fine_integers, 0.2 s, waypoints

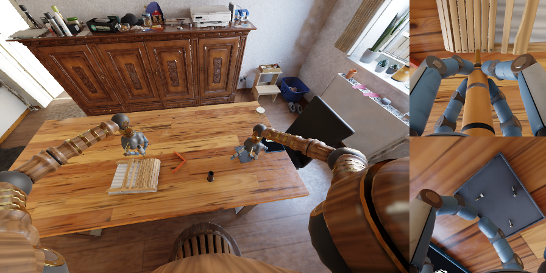R 628 -432 34, 0 -1 -100, 99 16 0, 9, tips 0 -14 163, 146 0 158, 0 14 163, -145 0 159. L 674 334 183, 1 -1 -100, -64 77 -1, 25, tips 0 22 177, 21 0 177, 0 -22 178, -23 0 178. Base. Camera 112 -11 991, 61 -9 -79, -14 -99 0
62757,-43211,3390,20336,23845,-201,908,0,-1427,16275,14568,-2,15754,31,1441,16287,-14459,-14,15893,67397,33420,18269,-10583,29535,-126,2454,0,2170,17711,2136,-14,17738,-40,-2243,17801,-2288,36,17757,0,0,0

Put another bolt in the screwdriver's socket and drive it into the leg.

62754,-43208,3395,20335,23844,-202,941,0,-1443,16290,14589,-2,15735,30,1476,16330,-14647,-15,15758,67301,33421,17998,-10595,29553,-84,993,0,1193,17181,580,-25,16919,-29,-466,16863,-714,23,16909,-3,-6,-1
